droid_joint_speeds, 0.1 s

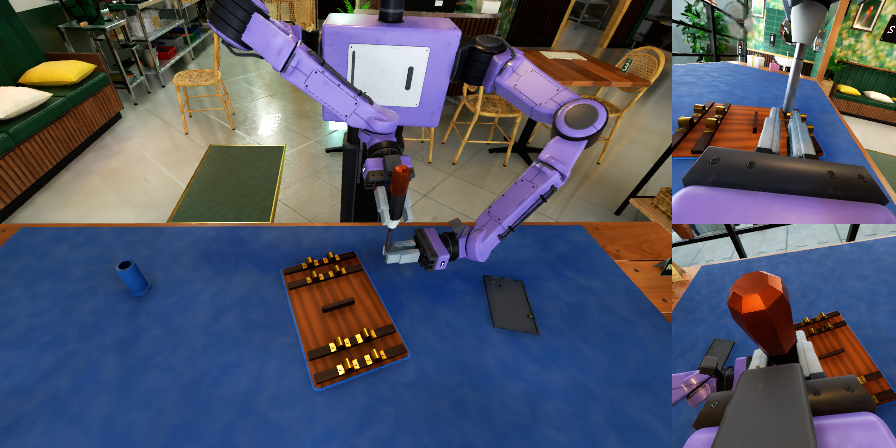R joints 118 14 55 121 13 76 -83, 512 30 229, 83 22 -52, 26 -97 0, 35. L joints 79 41 52 91 68 -55 31, 498 35 104, 25 -97 0, -97 -25 0, 15. Torso joints 754. Base. Camera 989 -58 634, -74 -5 -68, -9 100 2

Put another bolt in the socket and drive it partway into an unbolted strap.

[0.00, 0.00, 0.00, 0.00, 0.00, 0.00, 0.00, 0.72, 0.00, 0.00, 0.00, 0.00, 0.00, 0.00, 0.00, 0.87, 0.000, 0.000, 0.000, 0.00]
